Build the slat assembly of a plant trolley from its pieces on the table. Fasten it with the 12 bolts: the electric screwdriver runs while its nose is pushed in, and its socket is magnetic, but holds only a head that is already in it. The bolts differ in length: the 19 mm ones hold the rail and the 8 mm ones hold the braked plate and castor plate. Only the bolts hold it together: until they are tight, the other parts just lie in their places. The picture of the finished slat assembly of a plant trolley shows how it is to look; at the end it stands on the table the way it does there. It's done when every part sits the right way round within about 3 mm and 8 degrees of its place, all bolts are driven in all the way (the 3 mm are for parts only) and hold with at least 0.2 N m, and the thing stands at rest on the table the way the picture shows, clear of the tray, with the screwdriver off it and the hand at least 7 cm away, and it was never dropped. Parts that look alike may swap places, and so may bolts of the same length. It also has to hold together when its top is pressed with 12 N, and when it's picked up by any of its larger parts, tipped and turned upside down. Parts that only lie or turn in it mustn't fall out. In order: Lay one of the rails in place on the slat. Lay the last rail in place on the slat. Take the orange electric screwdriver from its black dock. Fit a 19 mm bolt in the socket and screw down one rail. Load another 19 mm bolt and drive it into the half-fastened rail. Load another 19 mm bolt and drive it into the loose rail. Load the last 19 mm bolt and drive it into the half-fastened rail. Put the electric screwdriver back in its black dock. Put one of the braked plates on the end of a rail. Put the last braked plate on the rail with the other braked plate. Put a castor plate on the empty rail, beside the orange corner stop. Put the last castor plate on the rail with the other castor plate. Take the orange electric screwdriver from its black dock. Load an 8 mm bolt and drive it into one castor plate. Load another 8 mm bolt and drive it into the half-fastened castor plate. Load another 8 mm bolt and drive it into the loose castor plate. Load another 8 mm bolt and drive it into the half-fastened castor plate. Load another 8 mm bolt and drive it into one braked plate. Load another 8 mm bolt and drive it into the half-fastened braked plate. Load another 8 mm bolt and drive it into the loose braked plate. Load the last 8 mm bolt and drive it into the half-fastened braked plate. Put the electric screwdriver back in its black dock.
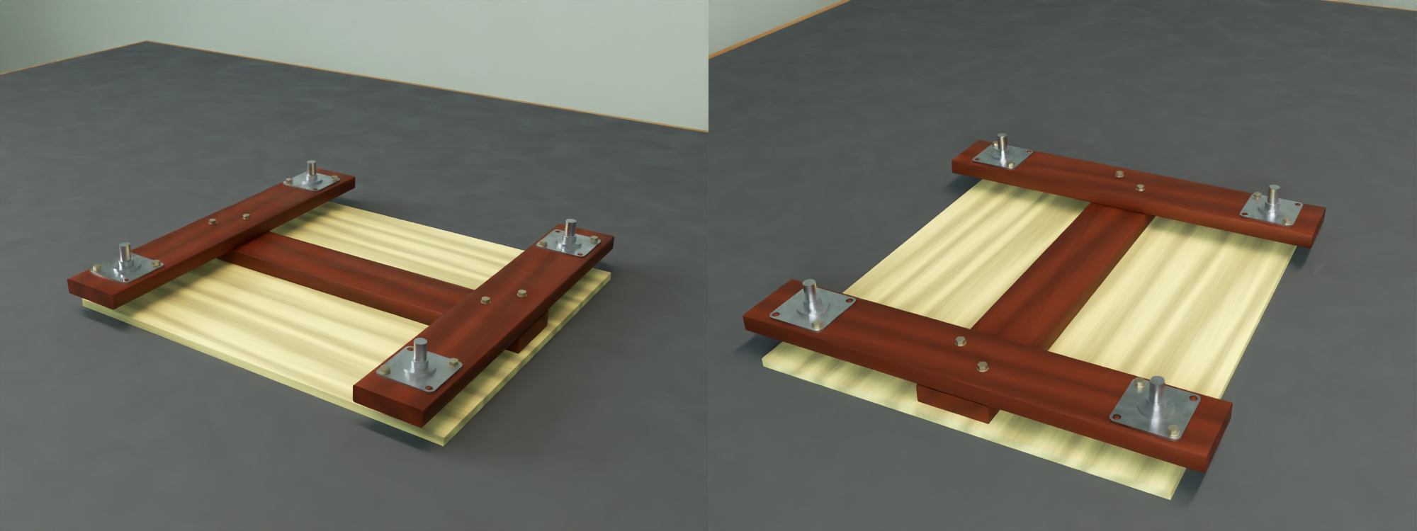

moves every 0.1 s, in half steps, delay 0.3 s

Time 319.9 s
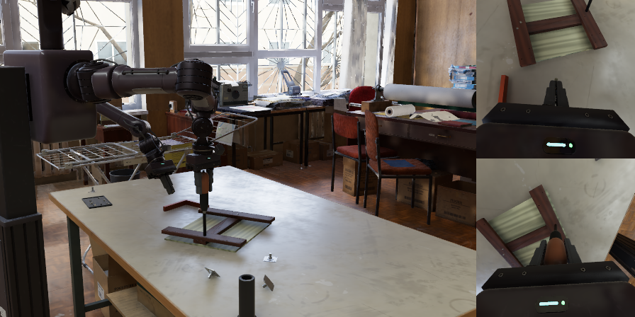C512 R471614665501600500429500430035e469519596 L434636739544578455428500430002e338543774

R499508499
hold
hold
hold
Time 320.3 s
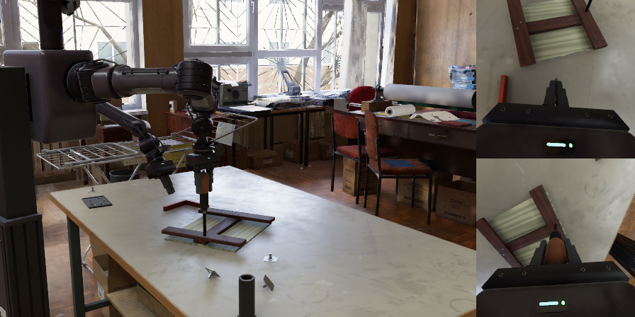C512 R471614665501600500429500430035e469519596 L434636739544578455428500430002e338543774

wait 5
R500506497
R500504497501498499500
R497500497501496499500
R497496497501496499500
R497494497
R499492499500498500500
R499490499
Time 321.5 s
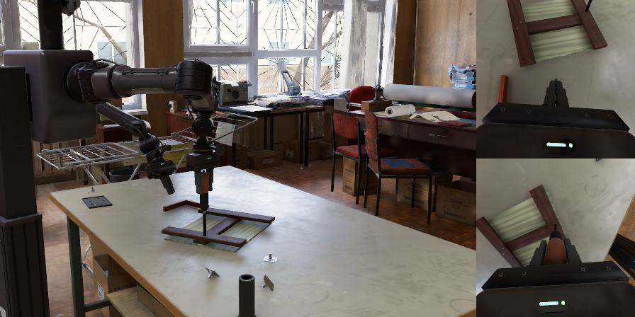C512 R471614665501600500430501429035e469519596 L435636739544578455428500430002e338543774

R497484500
R497484500
R497490500
R497494500
